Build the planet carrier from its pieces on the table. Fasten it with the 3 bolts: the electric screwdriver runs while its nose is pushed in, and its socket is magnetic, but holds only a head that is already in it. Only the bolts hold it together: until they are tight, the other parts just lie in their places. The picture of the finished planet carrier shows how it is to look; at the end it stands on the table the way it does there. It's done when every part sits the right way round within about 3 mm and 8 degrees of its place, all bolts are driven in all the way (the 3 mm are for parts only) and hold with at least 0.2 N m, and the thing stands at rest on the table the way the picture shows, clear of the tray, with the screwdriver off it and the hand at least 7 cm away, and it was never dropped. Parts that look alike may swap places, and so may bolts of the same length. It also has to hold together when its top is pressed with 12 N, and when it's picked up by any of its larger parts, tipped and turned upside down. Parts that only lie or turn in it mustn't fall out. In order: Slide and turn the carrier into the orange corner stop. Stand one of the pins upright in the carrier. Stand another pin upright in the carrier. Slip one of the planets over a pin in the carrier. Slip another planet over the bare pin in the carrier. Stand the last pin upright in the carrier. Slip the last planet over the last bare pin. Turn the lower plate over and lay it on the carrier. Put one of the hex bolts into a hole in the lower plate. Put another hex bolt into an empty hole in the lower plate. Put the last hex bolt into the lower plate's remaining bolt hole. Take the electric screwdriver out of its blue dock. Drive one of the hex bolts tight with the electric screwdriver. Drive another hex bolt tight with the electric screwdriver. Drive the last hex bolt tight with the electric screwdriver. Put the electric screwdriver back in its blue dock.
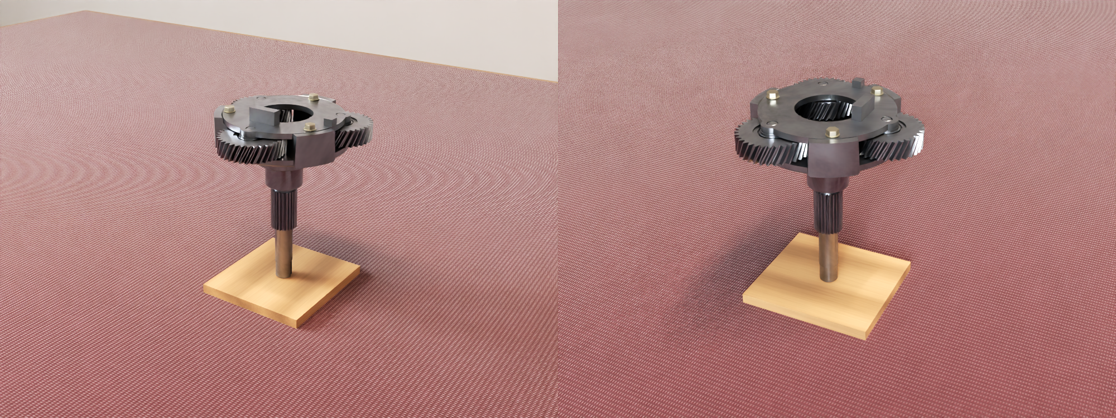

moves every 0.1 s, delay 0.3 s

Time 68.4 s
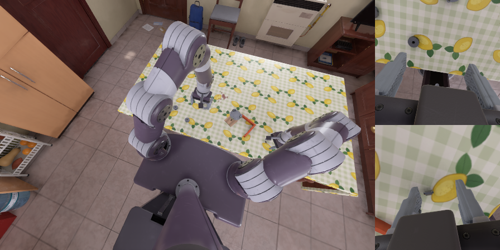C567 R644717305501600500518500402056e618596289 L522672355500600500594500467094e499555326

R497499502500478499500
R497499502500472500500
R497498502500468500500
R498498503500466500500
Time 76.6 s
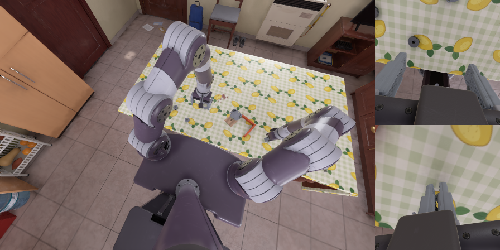C567 R640716312501600501599499516008e615595294 L522672355500600500594500467094e500555326

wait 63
Re505497504
Le500500500
Re506497505
R498497500 Le498503498
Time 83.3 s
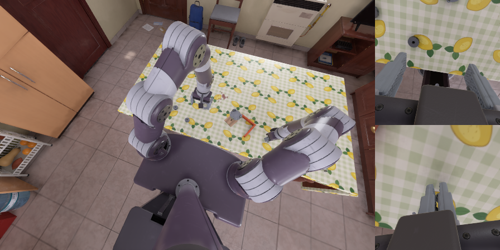C567 R640717312500600501599500516008e616596294 L522674355500600500594500467094e500556327

R498491502501500498500
R492491503503501496500
R488487507506503493500
R482488512510505489500
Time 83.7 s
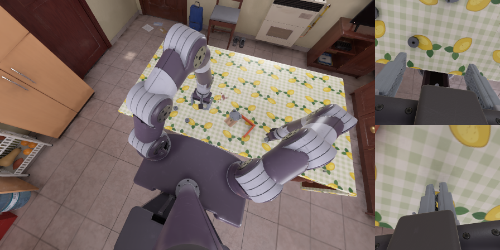C567 R640715312502600502599498516008e617593295 L521673355500600500594500467094e499556326

R477486517515507486500
R474484520521509484500
R472482522525509484500
R472482521528505486500
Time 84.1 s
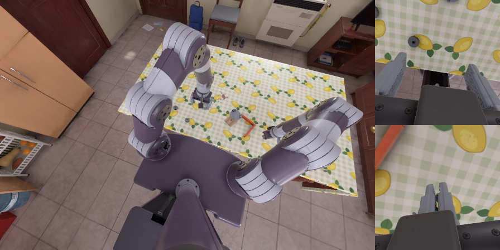C567 R633710317518597515598481508008e610586298 L522673355500600500594500467094e499556326

R473482520531500489500
R473483520531493494500
R472484519530486498500
R473485517529482502500
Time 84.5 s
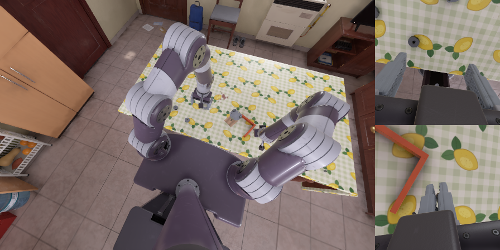C567 R622702327538578549592463488008e602587300 L522673355500600500594500467094e500556326

R472485515528479505500
R472485514525477508500
R471485513523475510500
R471485511521475513500
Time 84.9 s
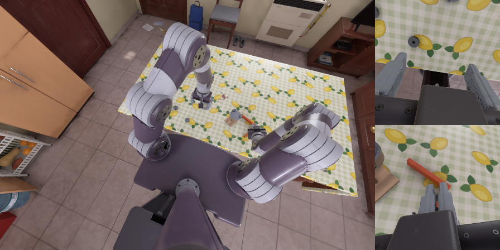C567 R610695335522551583595468495008e608598294 L522673355500600500594500467094e500556326

R471486510519475515500
R471486509516474516500
R470487508514473516500
R472490506511476515500
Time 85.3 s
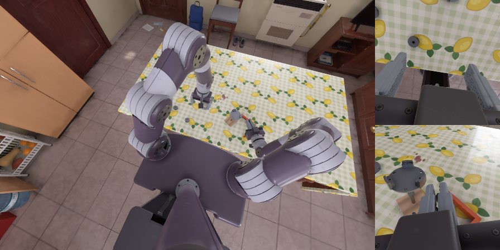C567 R598688340483523596597484521008e615607288 L522673355500600500594500467094e500556326

R475496505507481512500
R482502503504487508500
R491507502
R497508500
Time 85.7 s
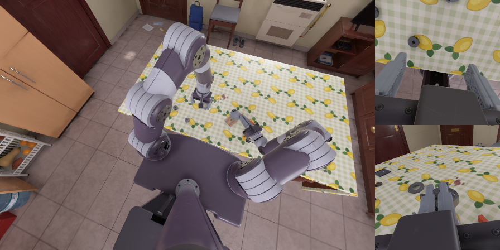C567 R586684343449500586586499551008e615615291 L522673355500600500594500467094e499556326

hold
hold
R499499500
hold
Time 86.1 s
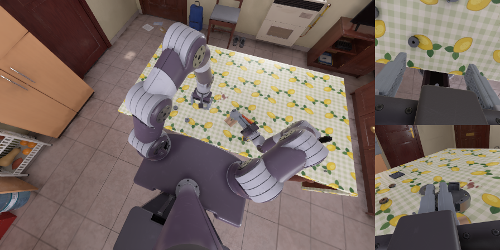C567 R584687344445497583583501555008e614620292 L522673355500600500594500467094e499556326

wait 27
R500501500
R502504501
R502505500
R500505500
